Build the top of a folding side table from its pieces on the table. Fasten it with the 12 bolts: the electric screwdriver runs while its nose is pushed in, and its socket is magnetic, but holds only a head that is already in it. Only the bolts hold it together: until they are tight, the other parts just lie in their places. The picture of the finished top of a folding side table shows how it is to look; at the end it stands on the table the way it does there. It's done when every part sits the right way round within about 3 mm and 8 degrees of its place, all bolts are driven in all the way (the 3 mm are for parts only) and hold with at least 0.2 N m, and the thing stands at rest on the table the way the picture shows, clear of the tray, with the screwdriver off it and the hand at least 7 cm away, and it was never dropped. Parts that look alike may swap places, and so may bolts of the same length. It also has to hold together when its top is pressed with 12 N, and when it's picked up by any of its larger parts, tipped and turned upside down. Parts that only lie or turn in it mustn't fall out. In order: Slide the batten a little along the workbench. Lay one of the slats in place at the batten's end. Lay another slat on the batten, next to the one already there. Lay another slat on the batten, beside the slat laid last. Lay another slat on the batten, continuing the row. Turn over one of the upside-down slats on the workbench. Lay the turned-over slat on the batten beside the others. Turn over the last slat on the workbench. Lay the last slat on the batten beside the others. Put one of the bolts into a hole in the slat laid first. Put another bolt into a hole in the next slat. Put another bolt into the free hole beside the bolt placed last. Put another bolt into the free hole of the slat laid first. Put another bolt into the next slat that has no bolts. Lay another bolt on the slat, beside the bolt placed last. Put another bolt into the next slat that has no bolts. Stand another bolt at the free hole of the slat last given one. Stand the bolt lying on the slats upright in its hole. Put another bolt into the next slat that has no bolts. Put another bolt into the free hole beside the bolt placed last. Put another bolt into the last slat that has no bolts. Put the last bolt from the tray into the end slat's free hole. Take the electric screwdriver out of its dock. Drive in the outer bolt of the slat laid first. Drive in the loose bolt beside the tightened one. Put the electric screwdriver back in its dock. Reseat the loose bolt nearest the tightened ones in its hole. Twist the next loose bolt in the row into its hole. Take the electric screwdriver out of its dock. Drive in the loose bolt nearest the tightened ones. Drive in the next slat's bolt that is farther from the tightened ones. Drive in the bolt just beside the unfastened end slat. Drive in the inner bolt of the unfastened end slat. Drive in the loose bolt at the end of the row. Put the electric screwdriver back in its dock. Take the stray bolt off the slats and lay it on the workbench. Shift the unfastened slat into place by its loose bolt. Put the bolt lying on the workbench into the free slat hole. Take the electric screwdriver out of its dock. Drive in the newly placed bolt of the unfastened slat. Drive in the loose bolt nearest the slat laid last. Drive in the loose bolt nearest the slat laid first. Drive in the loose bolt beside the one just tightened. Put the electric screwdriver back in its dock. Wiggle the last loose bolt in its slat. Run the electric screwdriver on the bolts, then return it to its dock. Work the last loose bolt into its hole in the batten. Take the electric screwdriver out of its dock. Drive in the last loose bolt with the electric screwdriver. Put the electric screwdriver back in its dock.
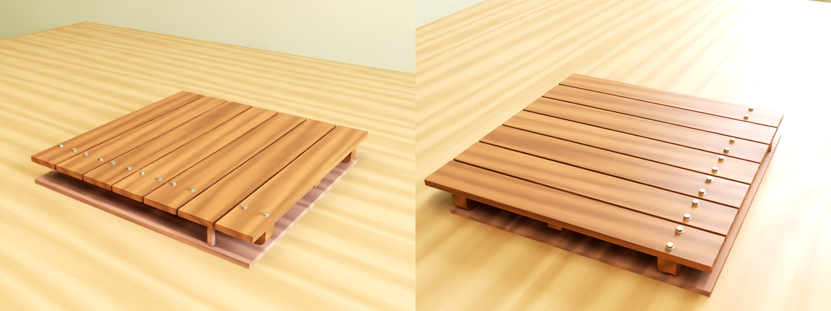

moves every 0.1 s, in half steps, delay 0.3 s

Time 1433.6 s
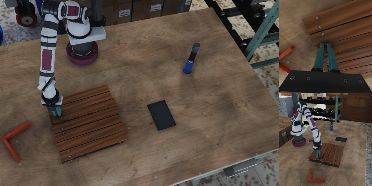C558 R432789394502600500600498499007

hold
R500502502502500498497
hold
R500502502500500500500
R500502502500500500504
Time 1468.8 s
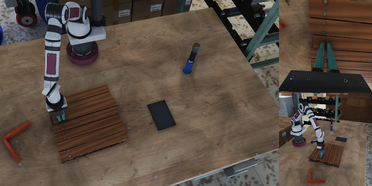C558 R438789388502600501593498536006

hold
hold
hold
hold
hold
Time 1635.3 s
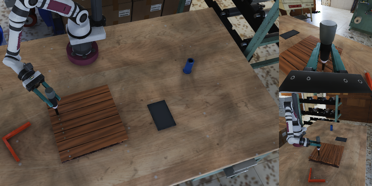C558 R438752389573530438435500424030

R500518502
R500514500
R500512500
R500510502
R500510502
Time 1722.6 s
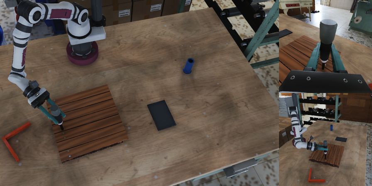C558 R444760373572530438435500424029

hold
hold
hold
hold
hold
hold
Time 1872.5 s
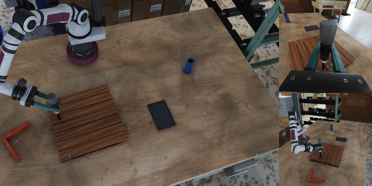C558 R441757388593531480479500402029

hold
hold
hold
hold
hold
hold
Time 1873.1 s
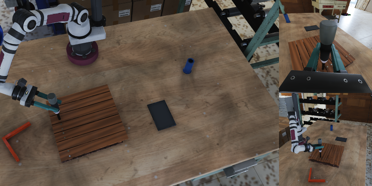C558 R441757388593531480479500402029

hold
hold
hold
hold
hold
hold
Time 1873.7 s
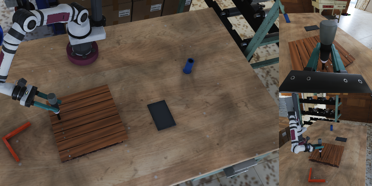C558 R441757388593531480479500402029

hold
hold
hold
hold
hold
hold
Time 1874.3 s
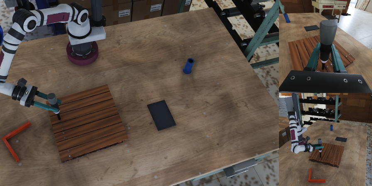C558 R441757388593531480479500402029

hold
hold
hold
hold
hold
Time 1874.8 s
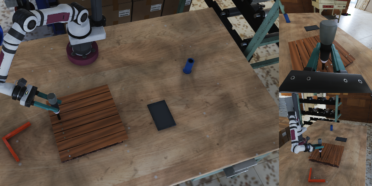C558 R441757388593531480479500402029

hold
hold
hold
hold
hold
hold
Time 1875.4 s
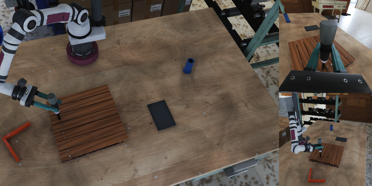C558 R441757388593531480479500402029

hold
hold
hold
hold
hold
hold
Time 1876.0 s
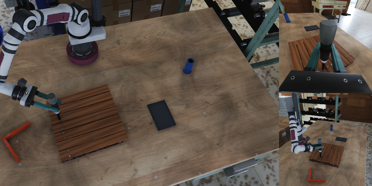C558 R441757388593531480479500402029

hold
hold
hold
hold
hold
hold
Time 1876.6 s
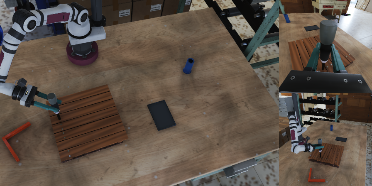C558 R441757388593531480479500402029

hold
R500502500500502500500
R500502498500506500500
R500500498500506500500
R500500498500506500500
R500500500
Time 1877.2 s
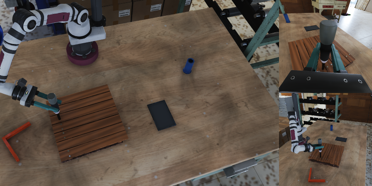C558 R441757387593531479478500403029

R500498500
R500496500
hold
R500494500
R500494500
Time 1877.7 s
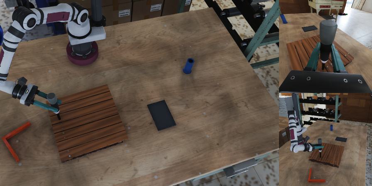C558 R440757387592531476474500403029

hold
hold
hold
hold
hold
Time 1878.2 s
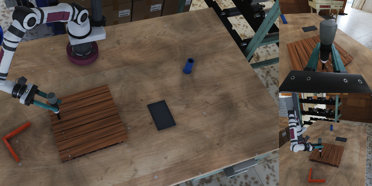C558 R441756387592531476474500403029

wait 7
R500498500
R500494500
R500488500
R500482500
R500480500
R500484500
R500490500
hold
hold
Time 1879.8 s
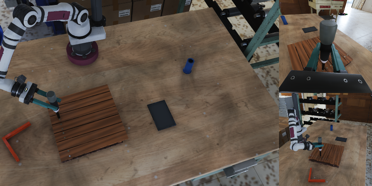C558 R441752387592531476474500403029

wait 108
R500502500
R500506500
R500512500
R500516500
R500514500
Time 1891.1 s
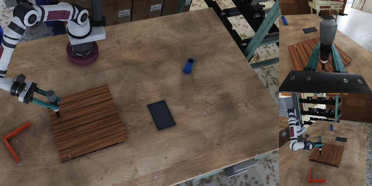C558 R441752387592531476474500403029

R500510500
hold
hold
hold
hold
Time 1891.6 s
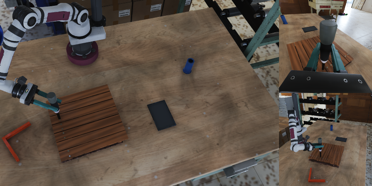C558 R441755387592531476474500403029

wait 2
R498502500
hold
R500502500
R500502500
R500504500
hold
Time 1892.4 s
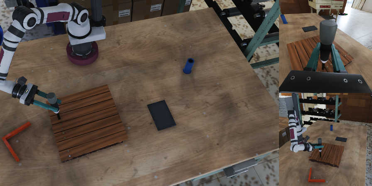C558 R441756387592531476474500403029

R500502500
R500502500
hold
R500504500
R500506500
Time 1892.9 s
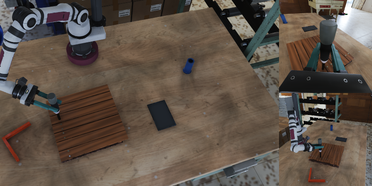C558 R441757387592531476474500403029

R500506500
R500506500
R500508500
hold
R500506500
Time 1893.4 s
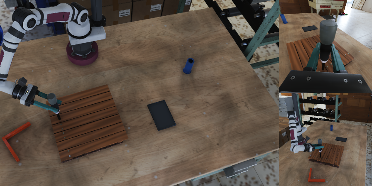C558 R440757387592531476475500403029

hold
R500508500
hold
hold
hold
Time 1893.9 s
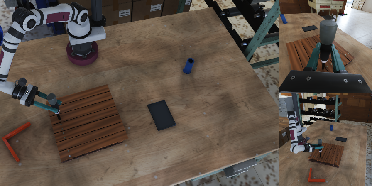C558 R440758387592531476474500403029

hold
hold
hold
hold
hold
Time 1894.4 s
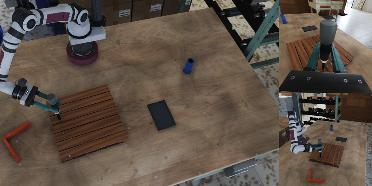C558 R440758387592530476474500403029

hold
hold
hold
hold
hold
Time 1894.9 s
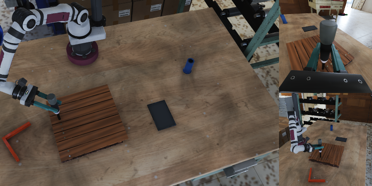C558 R440758387592530476474500403029

hold
hold
hold
hold
hold
hold
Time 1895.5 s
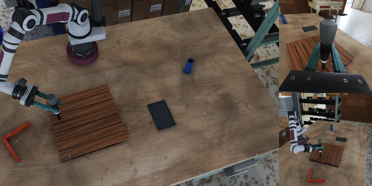C558 R440758387592530475474500403029

hold
hold
hold
hold
hold
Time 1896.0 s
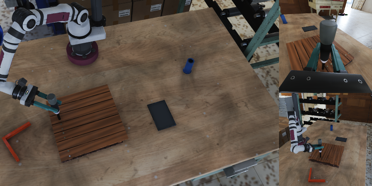C558 R440758387592530476474500403029

hold
hold
hold
hold
hold
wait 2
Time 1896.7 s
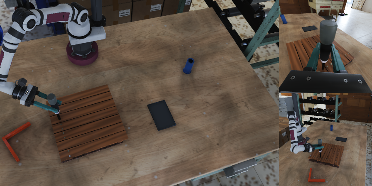C558 R440758387592530476474500403029

hold
hold
hold
hold
hold
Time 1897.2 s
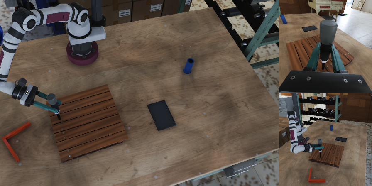C558 R440758387592530476474500403029

hold
hold
hold
hold
hold
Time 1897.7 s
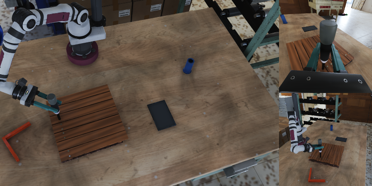C558 R440758387592530476474500403029

hold
hold
hold
hold
hold
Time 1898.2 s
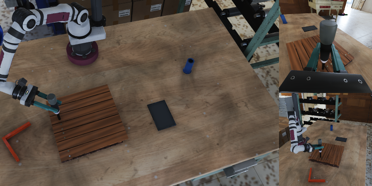C558 R440758387592530476474500403029

hold
hold
hold
hold
hold
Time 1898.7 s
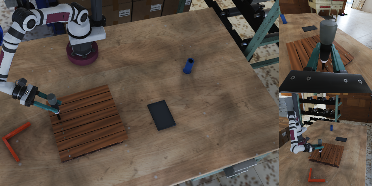C558 R440758387592530476474500403029

hold
hold
hold
hold
hold
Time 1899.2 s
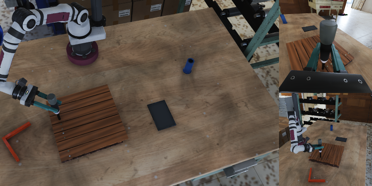C558 R440758387592530475474500403029

hold
hold
hold
hold
hold
